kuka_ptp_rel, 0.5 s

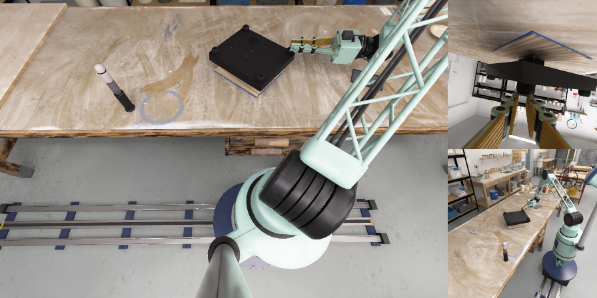R joints 64 57 102 62 96 18, 569 -436 142, 59 80 -8, -80 60 -1, 16. Torso joints 6. Base. Head -26 65. Camera 34 183 653, 38 -19 -91, -44 -90 0

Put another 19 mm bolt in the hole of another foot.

PTP_REL {A1 1.20, A2 -3.00, A3 -2.04, A4 -3.74, A5 -1.30, A6 -7.42}
GRIP(15.4)
